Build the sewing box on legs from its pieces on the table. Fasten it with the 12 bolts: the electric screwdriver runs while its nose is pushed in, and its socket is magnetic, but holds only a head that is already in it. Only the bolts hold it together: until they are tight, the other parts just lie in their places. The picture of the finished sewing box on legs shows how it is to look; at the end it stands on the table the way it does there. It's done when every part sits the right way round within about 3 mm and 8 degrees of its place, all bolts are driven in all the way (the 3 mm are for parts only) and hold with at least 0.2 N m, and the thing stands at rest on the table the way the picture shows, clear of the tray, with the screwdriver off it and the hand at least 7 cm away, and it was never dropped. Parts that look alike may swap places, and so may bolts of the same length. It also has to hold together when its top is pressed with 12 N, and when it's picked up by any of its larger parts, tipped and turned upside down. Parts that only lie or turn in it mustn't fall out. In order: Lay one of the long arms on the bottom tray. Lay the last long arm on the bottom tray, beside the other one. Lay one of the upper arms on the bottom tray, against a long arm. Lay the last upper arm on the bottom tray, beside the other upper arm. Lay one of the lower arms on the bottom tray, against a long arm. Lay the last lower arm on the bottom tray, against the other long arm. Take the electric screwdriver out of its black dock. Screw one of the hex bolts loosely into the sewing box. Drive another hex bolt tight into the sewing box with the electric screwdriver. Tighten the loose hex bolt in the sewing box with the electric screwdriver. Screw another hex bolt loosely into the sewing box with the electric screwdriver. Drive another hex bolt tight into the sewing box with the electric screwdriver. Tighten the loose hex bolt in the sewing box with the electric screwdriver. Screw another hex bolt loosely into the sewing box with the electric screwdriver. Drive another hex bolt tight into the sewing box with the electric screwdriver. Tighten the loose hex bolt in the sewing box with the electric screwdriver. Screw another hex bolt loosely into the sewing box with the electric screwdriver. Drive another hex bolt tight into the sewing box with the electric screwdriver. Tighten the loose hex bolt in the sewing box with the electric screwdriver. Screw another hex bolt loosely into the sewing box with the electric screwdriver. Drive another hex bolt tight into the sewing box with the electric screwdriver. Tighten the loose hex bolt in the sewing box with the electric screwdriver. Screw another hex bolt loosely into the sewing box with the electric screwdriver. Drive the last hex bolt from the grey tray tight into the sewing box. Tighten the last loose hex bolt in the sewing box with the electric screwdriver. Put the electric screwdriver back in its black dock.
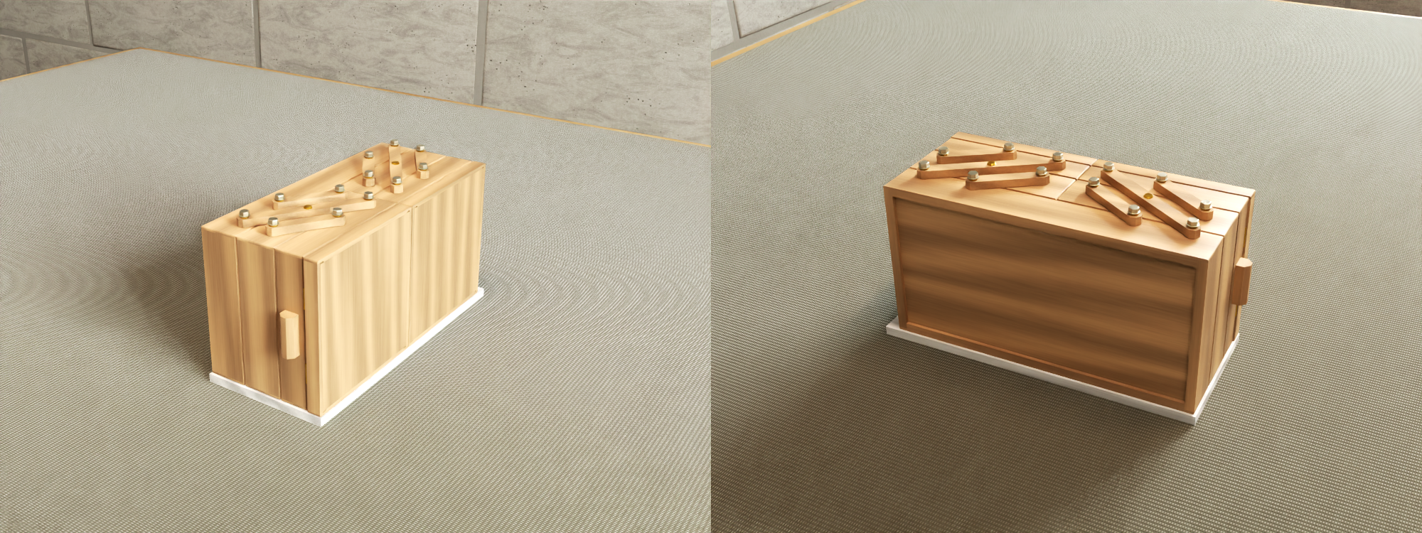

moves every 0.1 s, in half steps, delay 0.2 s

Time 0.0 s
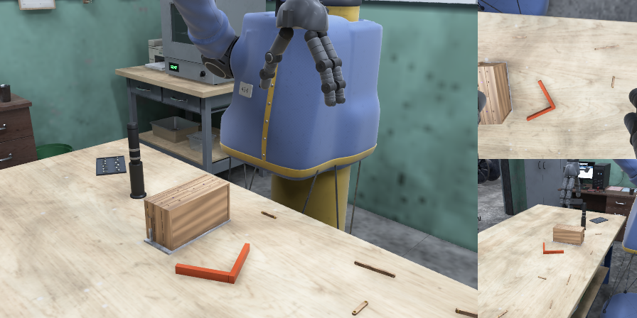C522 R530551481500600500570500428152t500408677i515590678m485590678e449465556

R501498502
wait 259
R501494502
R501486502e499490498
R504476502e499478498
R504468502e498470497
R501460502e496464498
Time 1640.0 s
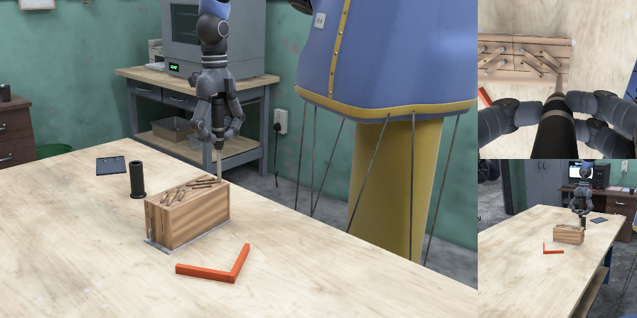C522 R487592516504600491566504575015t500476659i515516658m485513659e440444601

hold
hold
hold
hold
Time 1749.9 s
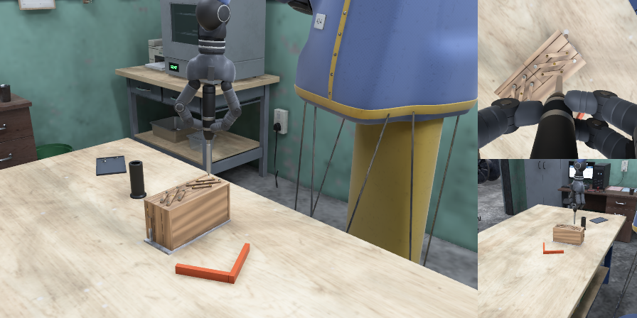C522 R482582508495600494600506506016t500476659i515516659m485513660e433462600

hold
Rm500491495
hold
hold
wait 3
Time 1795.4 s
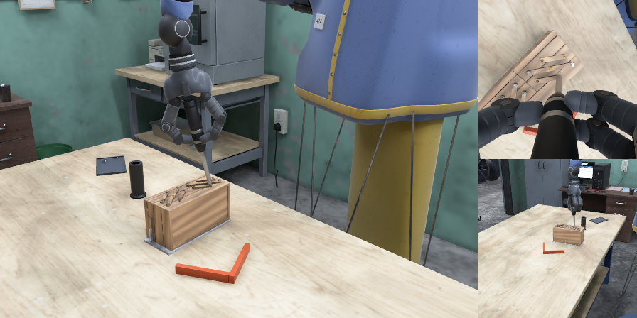C522 R474591509524597495597476506015t500476659i515516658m485513659e424478613

R488498496500500486500
R496488496500500494500
R502478494500500502500
R508470488500500508500
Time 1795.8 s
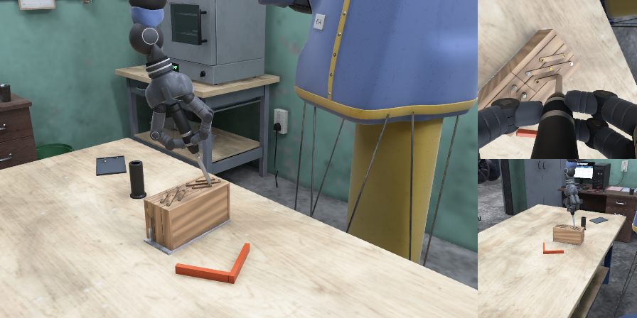C522 R471591508536593496593464506015t500476659i515516658m485513660e423483617

R510472488500500510500
hold
hold
hold
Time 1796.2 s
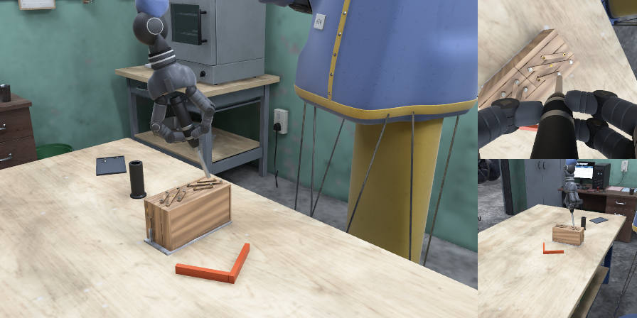C522 R472587506531595495595469506016t500476659i515516658m485513660e424478614

hold
hold
hold
hold
hold
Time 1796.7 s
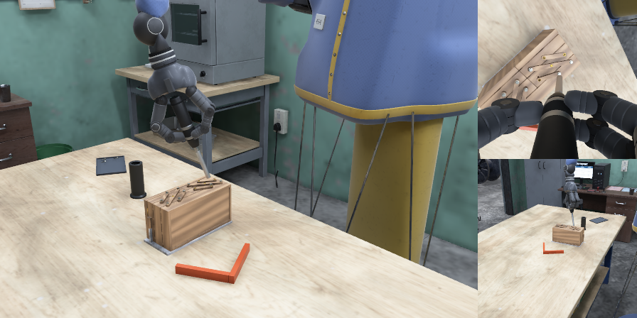C522 R472587507531595495595469506016t500476659i515516658m485513660e424479614

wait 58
R504496498
R506496492
R508494488
R506494490
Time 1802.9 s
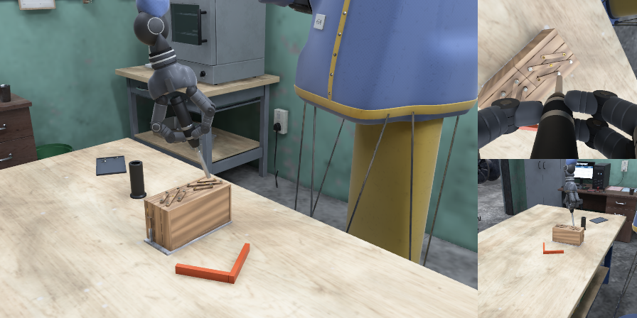C522 R472587506531595495595469506016t500476659i515516658m485513660e424479614

R504496496
hold
hold
hold
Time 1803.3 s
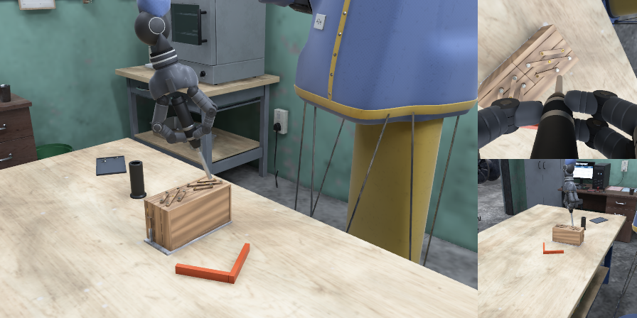C522 R473587505531595495595469506016t500476659i515516658m485513660e424479613

hold
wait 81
R502484500502506502500
R502466504506514502500
R492462518508524504500e502476518
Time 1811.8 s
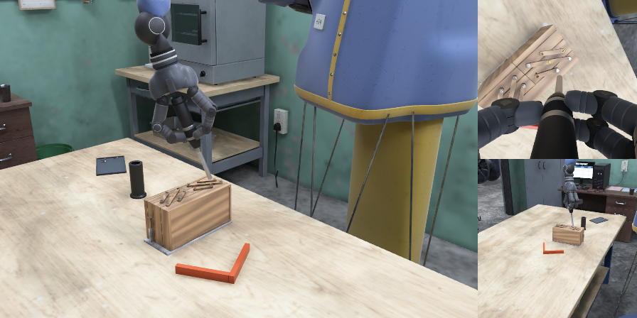C522 R473587505531595495595469505016t500476659i515516658m485513660e424478613

R475472536510530506500
R463482549512534504500
R457488555512536504500
R455492559512534506500e495490554
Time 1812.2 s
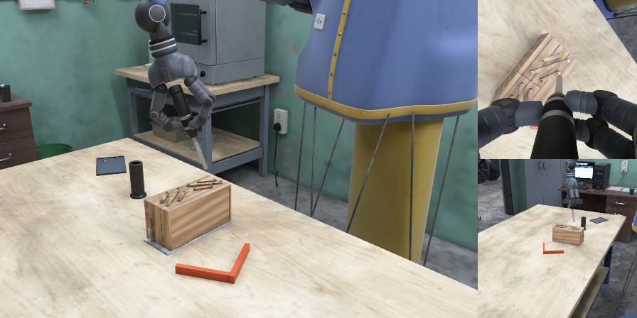C522 R468580512527596496594473481016t500476659i515516658m485513660e424474620

R455494559512534506500e503464552
R453494559512536504500e505458552
R453492559510534504500
R453494561510534506500
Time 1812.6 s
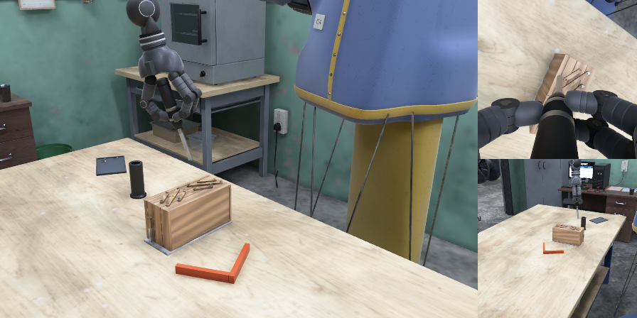C522 R458580524523597497588478458016t500476659i515516658m485513660e424468632

R451496563512536506500e503486552
R451494561512536506500e513462544
R453492559510534506500e511466546
R455492559510534506500
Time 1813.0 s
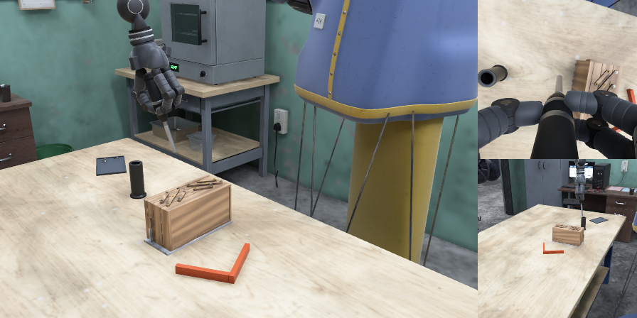C522 R447579538519598499574485434016t500476659i515516658m485513660e425464645

R453494561510536506500e503498552
R453496561508536506500e505498552
R453496561508536506500e513476546
R453494561508536506500e515470540
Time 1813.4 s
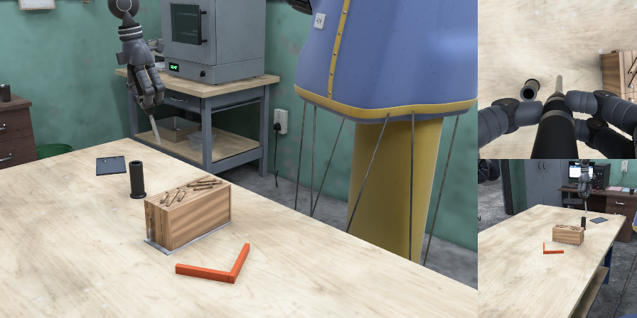C522 R436579551515599501554492416016t500476659i515516658m485513660e426462656

R453494561508536506500
R453494561508536504500e507502546
R451496561508536504500
R451494559508536506500
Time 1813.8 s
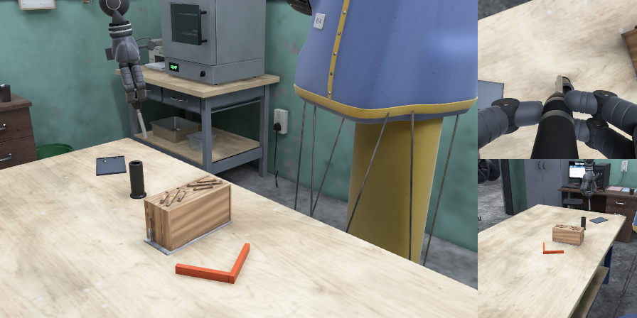C522 R424579567512599502525499403016t500476659i515516658m485513660e429458667

R453496559508536506500e505506540
R453496561508536506500
R453494561506536506500
R453496561506536506500e513494534
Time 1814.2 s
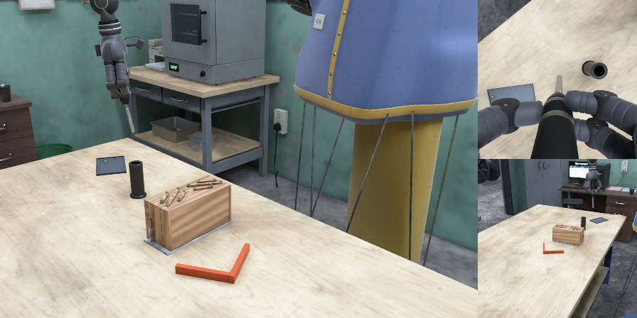C522 R414579578510599504501504400016t500476659i515516658m485513660e431460676

R451496561506536506500e518476524
R451492559506536506500
R451492559506536506500e510502532
R453496561504536506500
